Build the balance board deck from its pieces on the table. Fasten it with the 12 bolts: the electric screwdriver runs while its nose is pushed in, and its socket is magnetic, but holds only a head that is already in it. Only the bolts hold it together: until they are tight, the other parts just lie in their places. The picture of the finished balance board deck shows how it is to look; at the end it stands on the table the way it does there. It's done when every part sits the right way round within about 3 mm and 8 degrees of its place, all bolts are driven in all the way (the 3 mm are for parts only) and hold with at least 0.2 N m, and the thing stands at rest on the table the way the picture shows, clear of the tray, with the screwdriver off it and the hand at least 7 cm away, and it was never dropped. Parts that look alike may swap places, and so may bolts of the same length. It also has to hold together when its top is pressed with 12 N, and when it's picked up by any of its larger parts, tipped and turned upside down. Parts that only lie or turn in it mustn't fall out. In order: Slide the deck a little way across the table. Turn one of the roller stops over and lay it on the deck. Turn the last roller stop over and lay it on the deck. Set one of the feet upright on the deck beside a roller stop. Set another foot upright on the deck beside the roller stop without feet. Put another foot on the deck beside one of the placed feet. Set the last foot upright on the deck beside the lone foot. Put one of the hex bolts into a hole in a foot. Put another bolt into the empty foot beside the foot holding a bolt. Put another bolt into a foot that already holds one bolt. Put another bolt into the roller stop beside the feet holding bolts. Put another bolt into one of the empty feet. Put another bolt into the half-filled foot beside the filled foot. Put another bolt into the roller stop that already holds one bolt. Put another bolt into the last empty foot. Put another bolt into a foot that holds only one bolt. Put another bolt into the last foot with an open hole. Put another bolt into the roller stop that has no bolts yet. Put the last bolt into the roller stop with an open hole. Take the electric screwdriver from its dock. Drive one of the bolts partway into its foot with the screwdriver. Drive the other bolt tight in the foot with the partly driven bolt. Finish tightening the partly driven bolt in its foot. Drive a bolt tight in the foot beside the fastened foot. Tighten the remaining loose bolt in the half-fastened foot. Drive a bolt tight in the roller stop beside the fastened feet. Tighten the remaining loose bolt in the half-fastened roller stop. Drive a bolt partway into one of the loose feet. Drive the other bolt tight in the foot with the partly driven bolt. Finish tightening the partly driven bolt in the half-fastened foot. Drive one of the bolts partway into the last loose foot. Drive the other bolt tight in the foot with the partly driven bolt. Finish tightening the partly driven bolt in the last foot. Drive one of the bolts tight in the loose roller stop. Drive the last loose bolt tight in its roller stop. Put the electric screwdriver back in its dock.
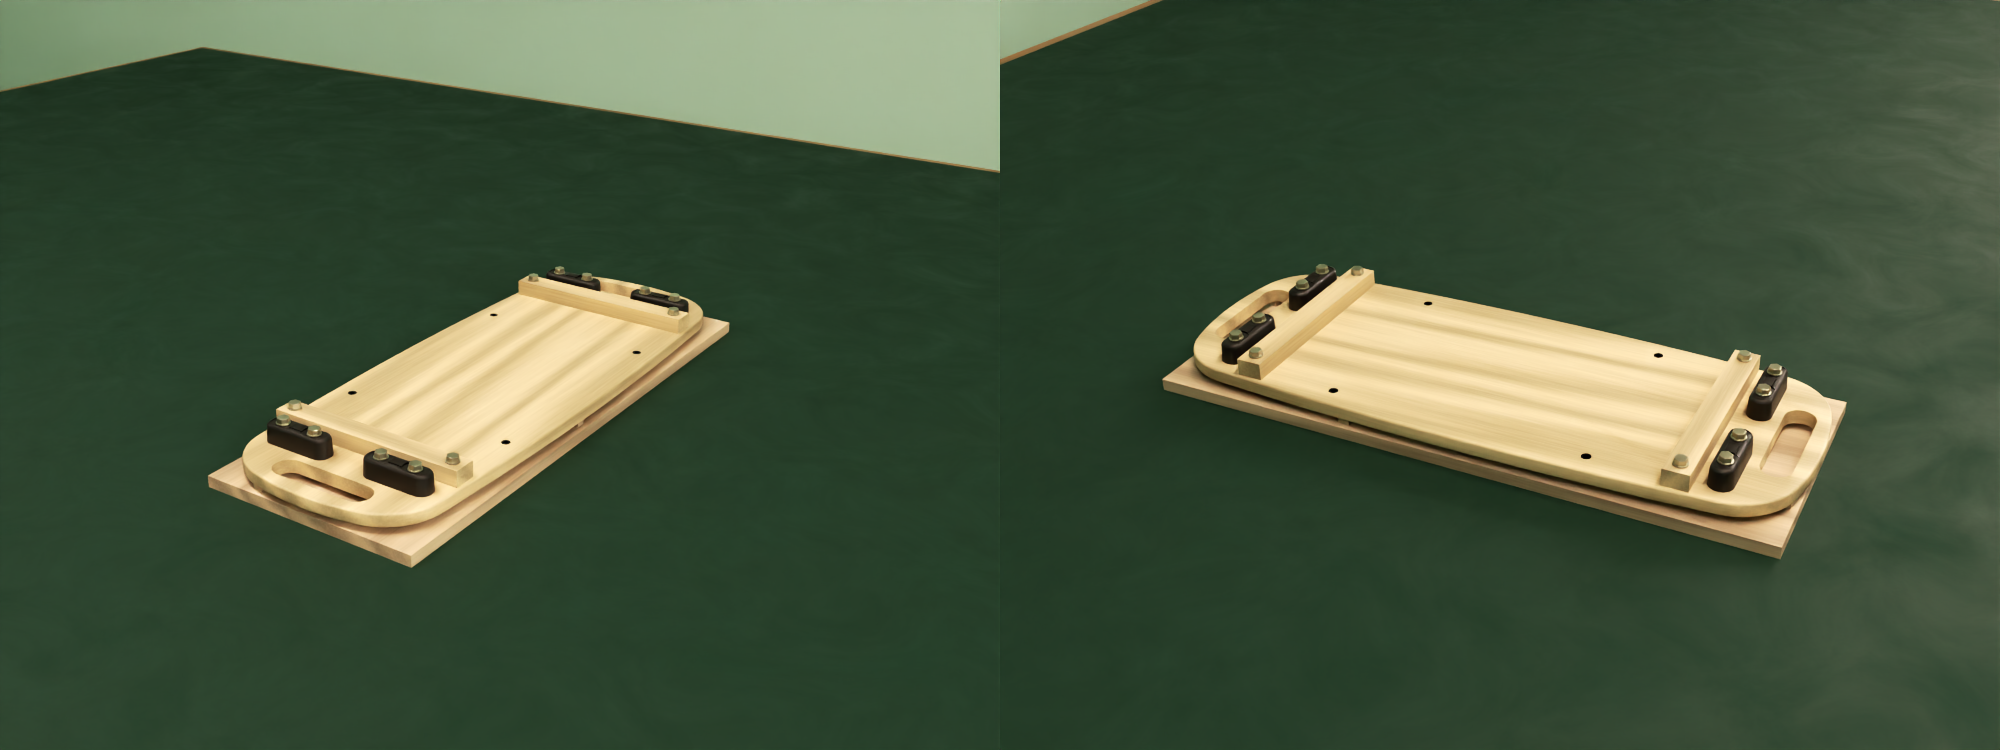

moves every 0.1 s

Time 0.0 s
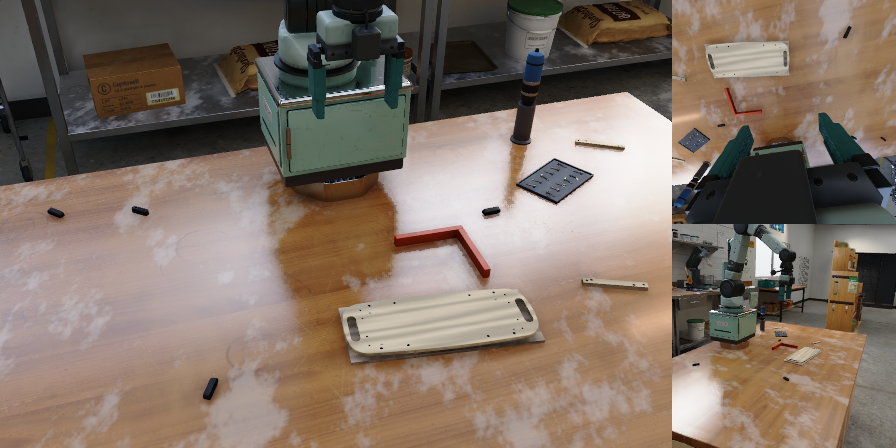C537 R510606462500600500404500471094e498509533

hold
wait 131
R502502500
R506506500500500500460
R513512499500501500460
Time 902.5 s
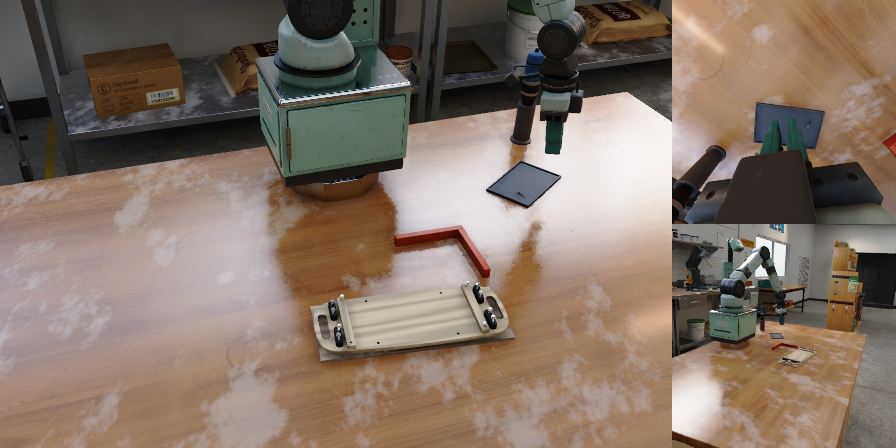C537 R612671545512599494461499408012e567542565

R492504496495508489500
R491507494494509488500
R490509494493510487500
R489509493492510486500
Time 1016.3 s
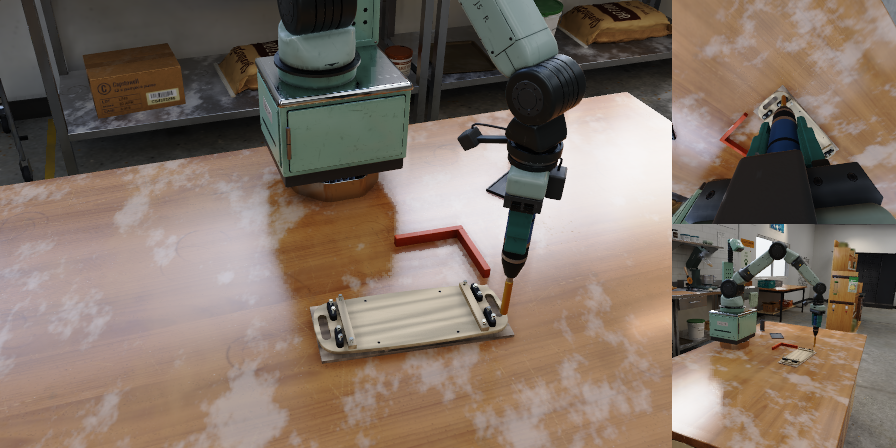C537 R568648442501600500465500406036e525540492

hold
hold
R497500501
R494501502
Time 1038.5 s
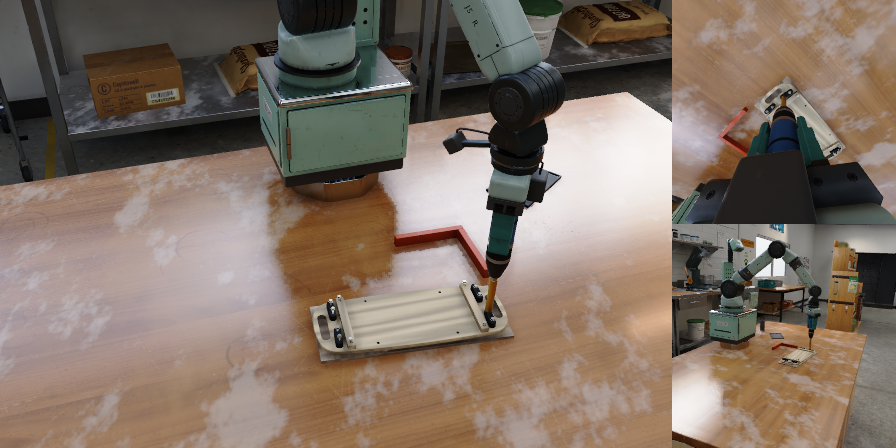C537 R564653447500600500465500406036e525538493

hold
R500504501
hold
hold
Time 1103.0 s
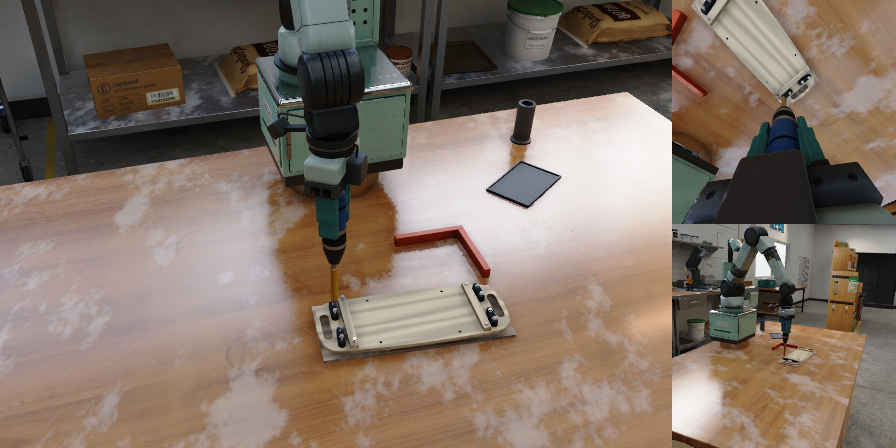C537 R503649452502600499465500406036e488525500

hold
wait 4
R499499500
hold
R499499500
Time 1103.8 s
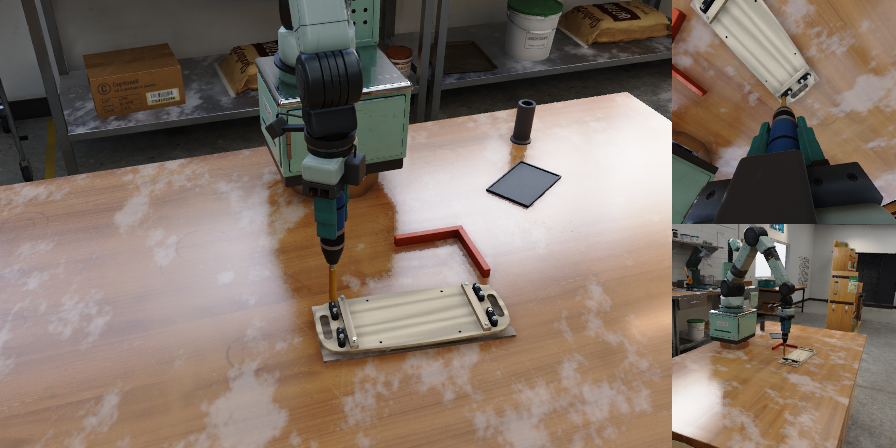C537 R502649452502600499465500406036e488525500

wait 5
R500500500
hold
R500500500
R500500500
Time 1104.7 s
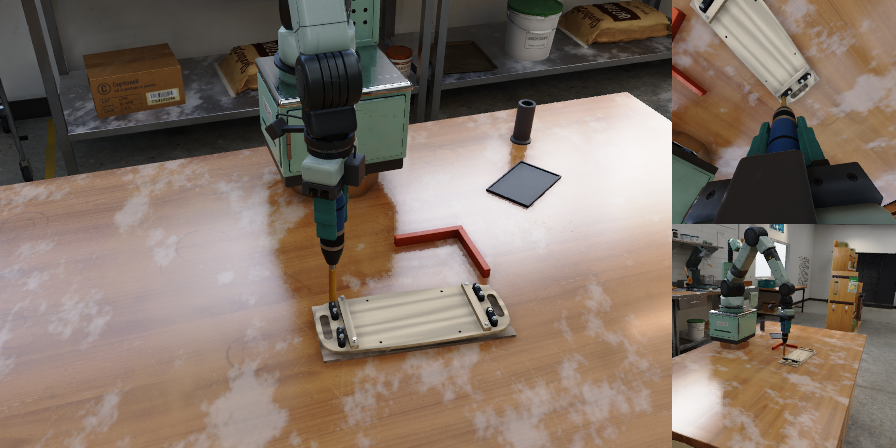C537 R502649452502600499465500406036e488525500

R500501500
hold
hold
hold
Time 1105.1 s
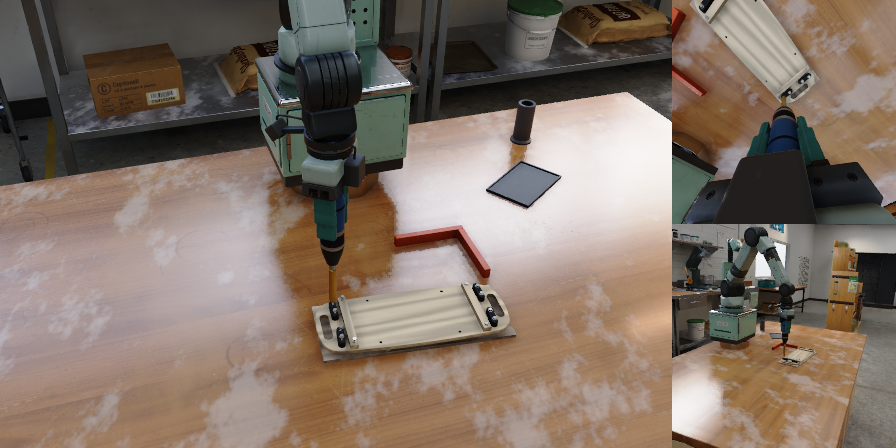C537 R502650452502600499465500406036e488526500

hold
hold
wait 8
R500500500500505500500
R500500500500512500500
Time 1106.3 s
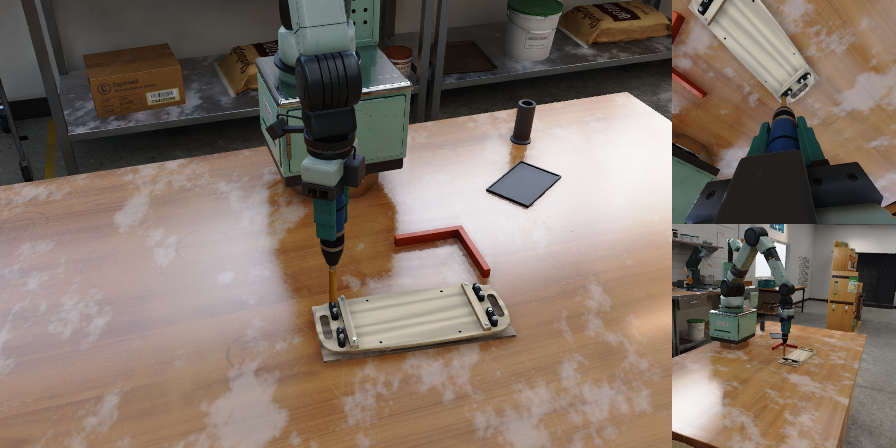C537 R502650452502600499463500407036e488526500

R500500499500518500500
R500500499500520500500
R500500499500520500500
R500500500500519500500
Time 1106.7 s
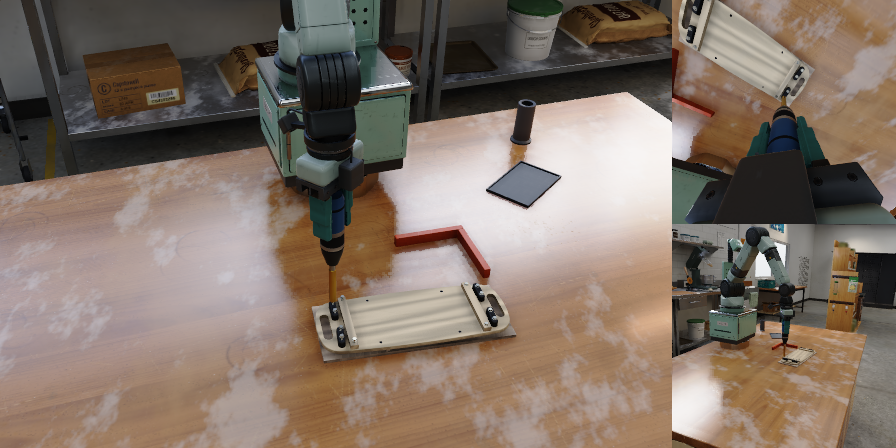C537 R502650451502600499437500422036e491525500

R500500500500519500500
R500500500500519500500
R500500500500520501500
R500500500500519501500
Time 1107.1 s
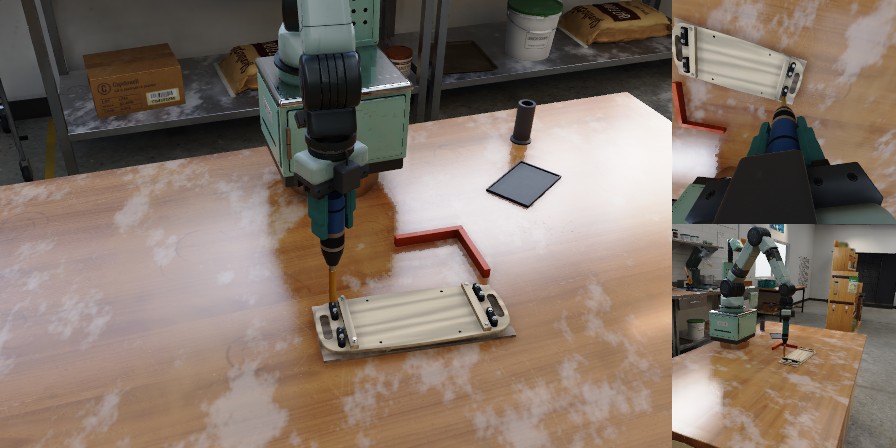C537 R502650451501600499420500440036e494525500

R500500500500519500500
R500500500500520500500
R500499500500520500500
R500500500500519501500
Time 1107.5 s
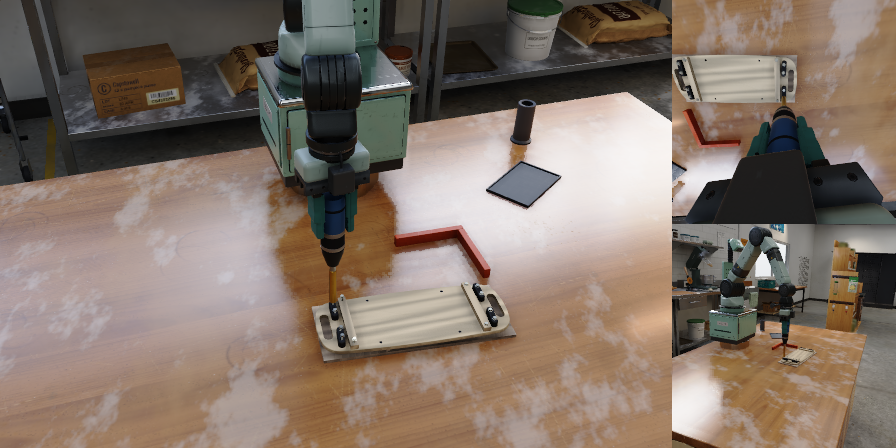C537 R502650451501600498407500464036e497525500

R500500500500519500500
R500500500500520500500
R500501500500519500500
R500500500500519501500
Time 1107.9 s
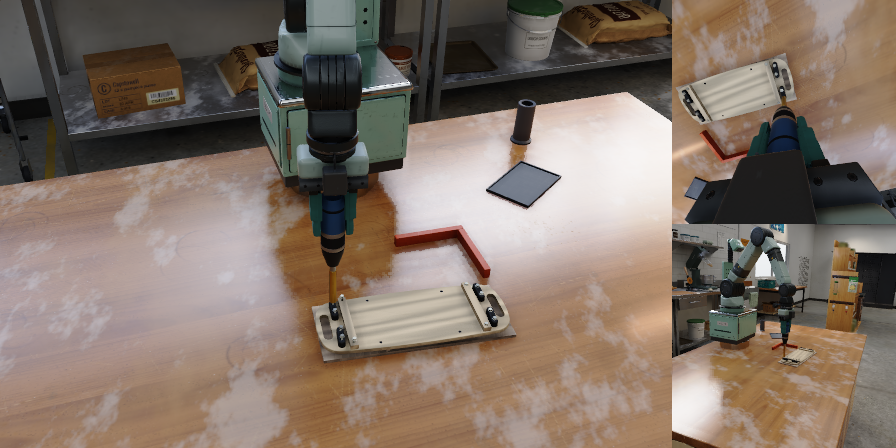C537 R502650451500600498400500494036e500525500

R500500500500514501500
R500500500500507500500
hold
hold
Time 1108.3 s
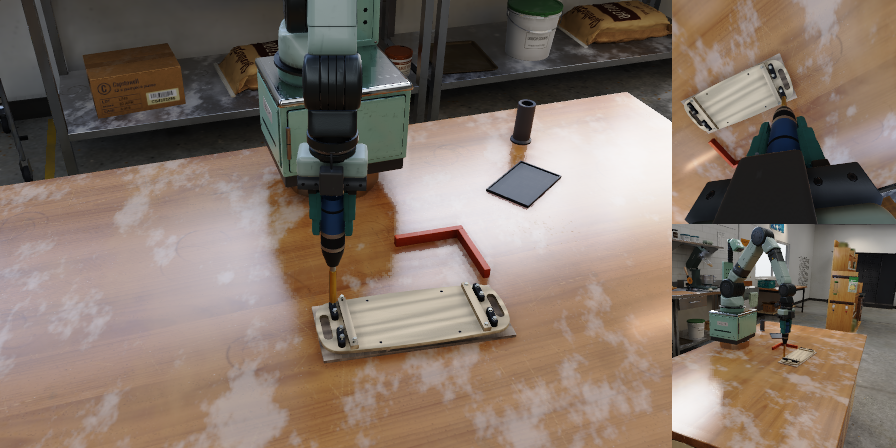C537 R502650451500600498400500504036e501525500

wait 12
R500501500
R500502500
hold
R500503500
hold
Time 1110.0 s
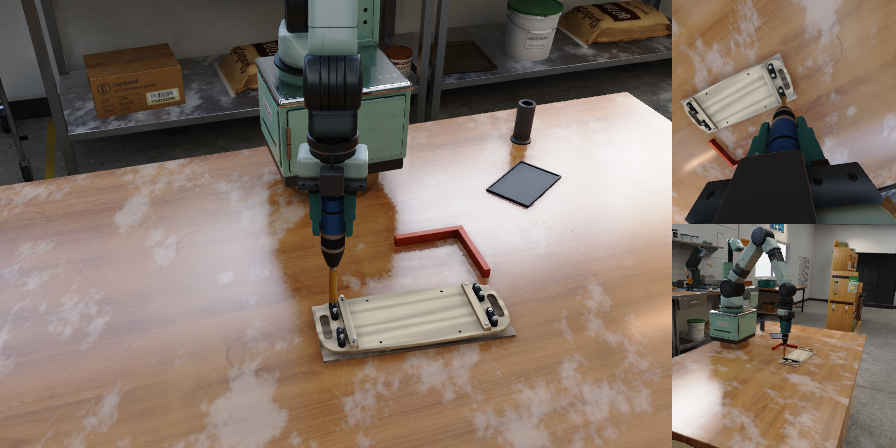C537 R502650451500600498400500504036e501525500

hold
hold
R500503500
hold
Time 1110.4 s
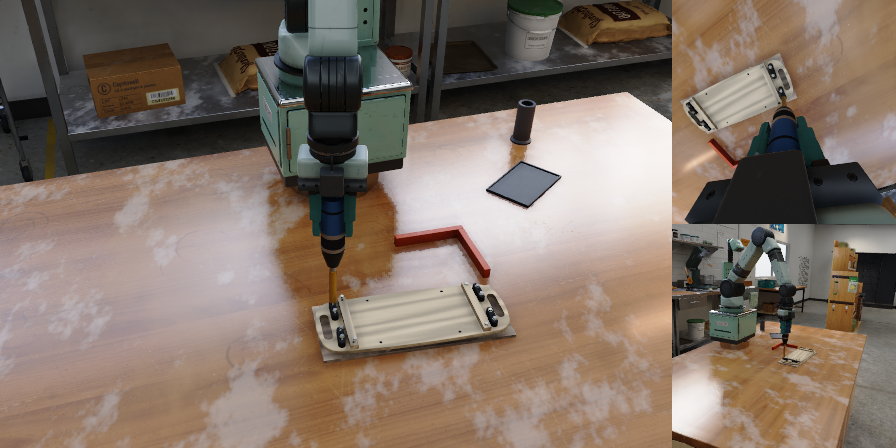C537 R502651451500600498400500504036e501525500

hold
hold
hold
R500503500
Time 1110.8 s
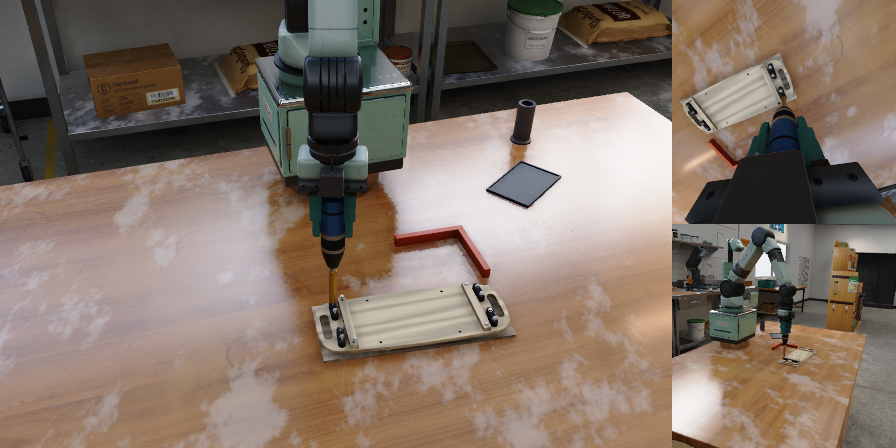C537 R502651451500600498400500504036e501525500

hold
hold
hold
hold
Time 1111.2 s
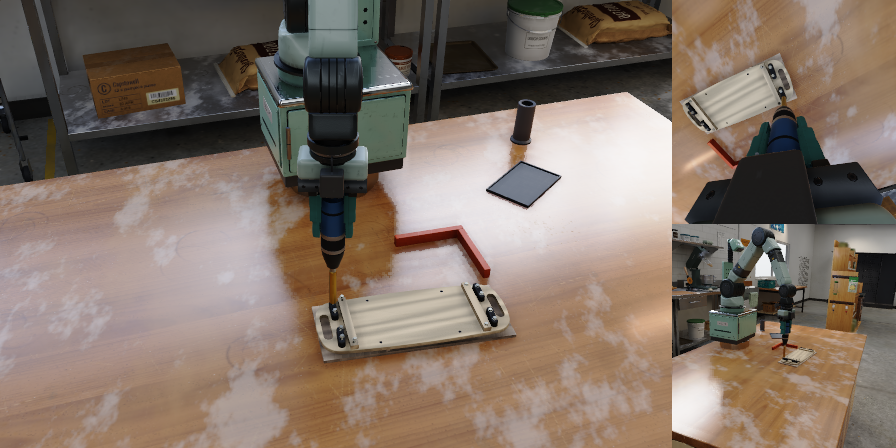C537 R502651451500600498400500504036e501526500

hold
hold
hold
R500503500
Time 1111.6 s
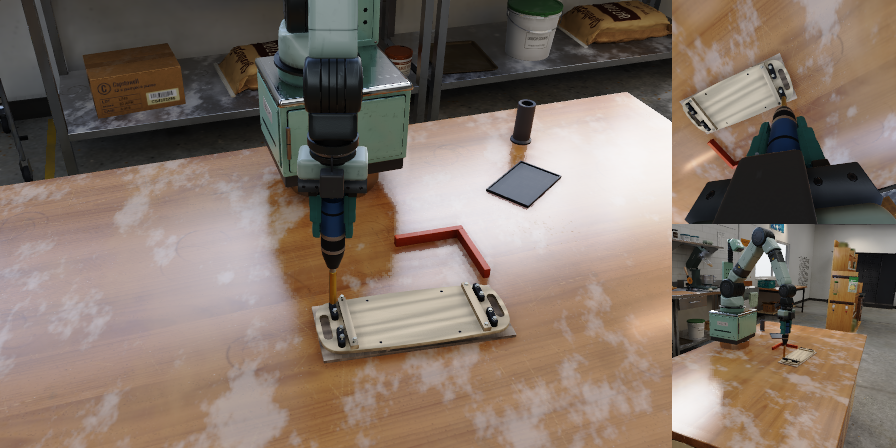C537 R502651451500600498400500504036e501526500

R500504500
hold
hold
R500503500
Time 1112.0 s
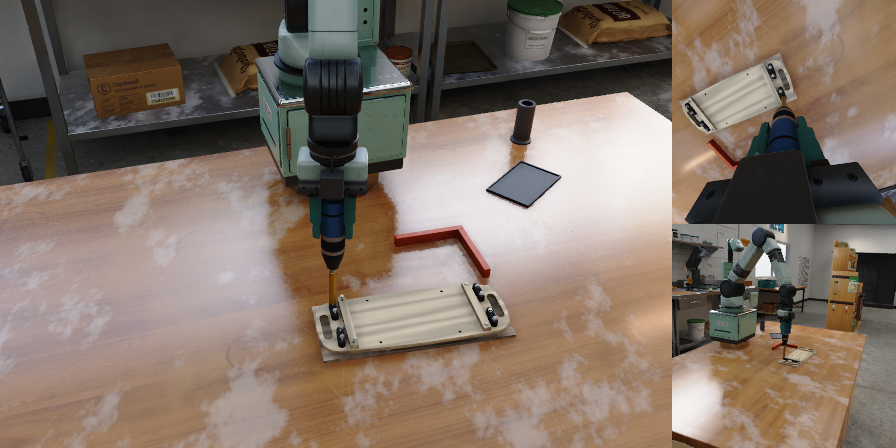C537 R502651451500600499400500504036e501526499

R500504500
hold
hold
R500503500
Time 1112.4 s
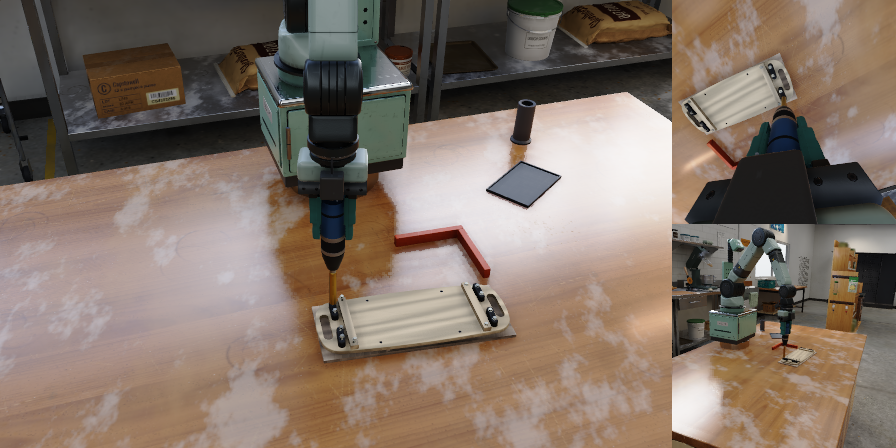C537 R502652451500600499400500504036e501526499

R500504500
hold
hold
hold
